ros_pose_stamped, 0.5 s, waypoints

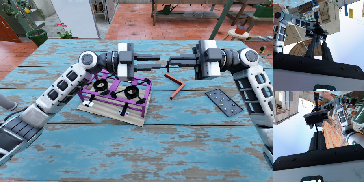R 403 -114 262, -2 100 2, -87 -1 -50, 2. L 417 -64 247, 1 -100 1, 87 1 50, 20. Base. Head 0 50. Camera 117 0 460, 64 0 -77, 0 -100 0
right_pose: {position: {x: 0.4034, y: -0.1137, z: 0.2624}, orientation: {x: -0.610, y: 0.345, z: 0.363, w: 0.614}}
right_gripper: {position: 0.0022}
left_pose: {position: {x: 0.4174, y: -0.0644, z: 0.2471}, orientation: {x: 0.609, y: 0.355, z: -0.354, w: 0.615}}
left_gripper: {position: 0.0202}
base: {forward: 0.0000, left: 0.0000, turn_left: 0.000}
head: {pan: -0.001, tilt: 0.871}

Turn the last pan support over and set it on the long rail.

right_pose: {position: {x: 0.4031, y: -0.1109, z: 0.2643}, orientation: {x: -0.606, y: 0.342, z: 0.365, w: 0.619}}
right_gripper: {position: 0.0001}
left_pose: {position: {x: 0.4170, y: -0.0643, z: 0.2469}, orientation: {x: 0.609, y: 0.356, z: -0.354, w: 0.614}}
base: {forward: -0.0001, left: 0.0000, turn_left: 0.000}
